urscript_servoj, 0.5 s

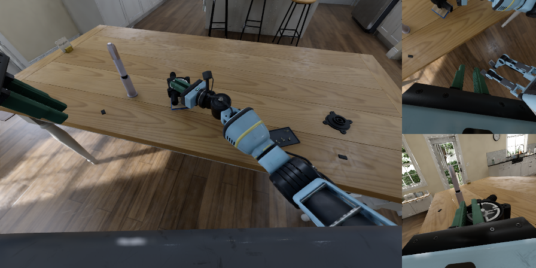R joints 76 2 -42 61 -73 18 -75, 713 88 884, 61 79 3, 80 -61 0, 14. L joints 120 72 -58 128 -70 89 1, 404 256 1049, 21 -37 -91, -87 -50 0, 20. Torso joints 355. Base. Head -1 54. Camera 205 -1 1246, 59 -1 -81, -2 -100 0
servoj([1.3295, 0.0319, -0.7314, 1.0621, -1.2803, 0.3215, -1.3126]) # right
rq_move(223) # right
servoj([2.0953, 1.2508, -1.0096, 2.2395, -1.2185, 1.5561, 0.0156]) # left
rq_move(208) # left
set_torso([0.355])
set_base([0.000, 0.000, 0.0000])
set_head([-0.0183, 0.9430])

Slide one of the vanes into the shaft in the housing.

servoj([1.3143, 0.0301, -0.7329, 1.0703, -1.2851, 0.3067, -1.3182]) # right
rq_move(235) # right
